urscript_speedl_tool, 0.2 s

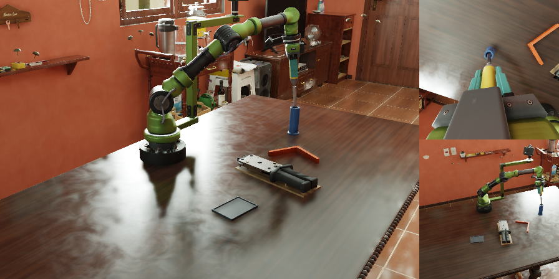R 339 396 1779, 15 99 6, -8 7 -99, 31. Camera 658, 0 36 93, 100 -1 0

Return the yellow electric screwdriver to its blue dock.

speedl(in_tool([0.009, -0.002, 0.041, -0.04, -0.06, 0.02]), a=5)
rq_move(199)
